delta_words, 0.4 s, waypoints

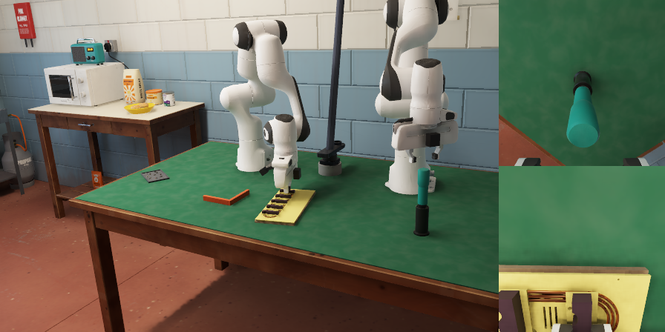R 101 696 1862, -1 100 0, 33 0 94, 12. L 493 476 1471, 0 100 0, 97 0 24, 62. Camera 729, -2 30 95, 100 7 0

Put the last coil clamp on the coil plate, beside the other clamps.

R right 1 down 1 away 1 close 12
